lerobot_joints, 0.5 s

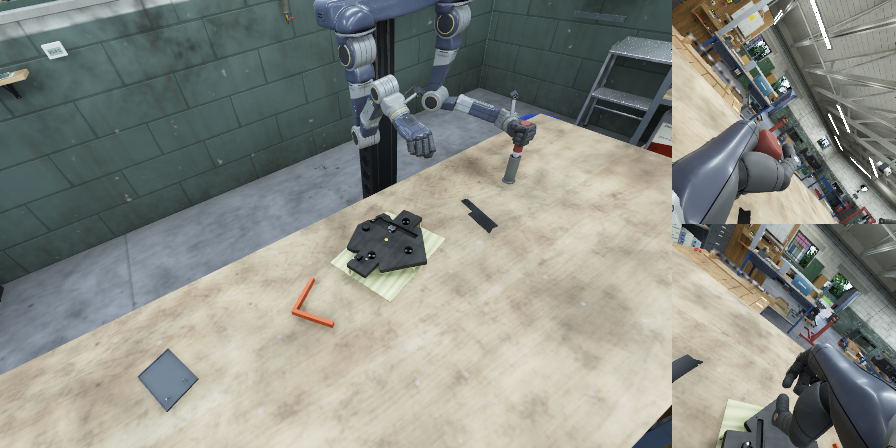R joints -4 6 15 132 8 -86 -8, 439 -230 275, 27 0 -96, 96 0 27, 1, tips 17 35 106, 18 59 107, 7 44 74, -10 40 66, -21 39 60. L joints 18 -4 5 82 109 -65 -18, 475 148 228, 24 -96 16, -96 -26 -10, 0, tips 36 -63 103, 20 -35 71, 6 -34 70, -9 -31 65, -22 -30 62. Torso joints 649. Base. Camera 1061 -827 829, -67 30 -68, 51 85 -12
{"right_j1.pos": -3.7, "right_j2.pos": 5.8, "right_j3.pos": 14.6, "right_j4.pos": 132.3, "right_j5.pos": 7.7, "right_j6.pos": -86.1, "right_j7.pos": -8.3, "right_grip.pos": 1, "right_thumb_x.pos": 17.4, "right_thumb_y.pos": 34.9, "right_thumb_z.pos": 106.2, "right_index_x.pos": 18.3, "right_index_y.pos": 58.8, "right_index_z.pos": 107.5, "right_middle_x.pos": 6.7, "right_middle_y.pos": 43.9, "right_middle_z.pos": 74.3, "right_ring_x.pos": -9.8, "right_ring_y.pos": 40.0, "right_ring_z.pos": 65.7, "right_little_x.pos": -21.2, "right_little_y.pos": 38.9, "right_little_z.pos": 59.8, "left_j1.pos": 18.4, "left_j2.pos": -3.7, "left_j3.pos": 5.0, "left_j4.pos": 82.0, "left_j5.pos": 108.5, "left_j6.pos": -65.4, "left_j7.pos": -17.5, "left_grip.pos": 0, "left_thumb_x.pos": 35.8, "left_thumb_y.pos": -62.7, "left_thumb_z.pos": 102.6, "left_index_x.pos": 19.5, "left_index_y.pos": -34.8, "left_index_z.pos": 71.3, "left_middle_x.pos": 5.6, "left_middle_y.pos": -33.8, "left_middle_z.pos": 70.2, "left_ring_x.pos": -8.9, "left_ring_y.pos": -30.8, "left_ring_z.pos": 64.7, "left_little_x.pos": -21.6, "left_little_y.pos": -30.2, "left_little_z.pos": 62.2, "t1.pos": 649.3, "forward.pos": 0.0, "left.pos": 0.0, "turn_left.pos": 0.0}

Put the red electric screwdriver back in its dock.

{"right_j1.pos": -3.7, "right_j2.pos": 5.8, "right_j3.pos": 14.6, "right_j4.pos": 132.2, "right_j5.pos": 7.7, "right_j6.pos": -86.1, "right_j7.pos": -8.3, "right_grip.pos": 2, "right_thumb_x.pos": 17.4, "right_thumb_y.pos": 35.0, "right_thumb_z.pos": 106.2, "right_index_x.pos": 18.1, "right_index_y.pos": 58.7, "right_index_z.pos": 107.4, "right_middle_x.pos": 6.6, "right_middle_y.pos": 44.2, "right_middle_z.pos": 74.4, "right_ring_x.pos": -9.9, "right_ring_y.pos": 39.9, "right_ring_z.pos": 65.7, "right_little_x.pos": -21.1, "right_little_y.pos": 38.9, "right_little_z.pos": 59.8, "left_j1.pos": 18.4, "left_j2.pos": -3.3, "left_j3.pos": 5.0, "left_j4.pos": 79.7, "left_j5.pos": 109.0, "left_j6.pos": -65.8, "left_j7.pos": -19.6, "left_grip.pos": 1, "left_thumb_x.pos": 34.2, "left_thumb_y.pos": -65.4, "left_thumb_z.pos": 101.3, "left_index_x.pos": 21.1, "left_index_y.pos": -43.9, "left_index_z.pos": 56.2, "left_middle_x.pos": 4.6, "left_middle_y.pos": -46.8, "left_middle_z.pos": 59.2, "left_ring_x.pos": -10.1, "left_ring_y.pos": -43.8, "left_ring_z.pos": 53.9, "left_little_x.pos": -20.7, "left_little_y.pos": -39.0, "left_little_z.pos": 48.1, "t1.pos": 649.3, "forward.pos": 0.1, "left.pos": -0.1, "turn_left.pos": 0.0}
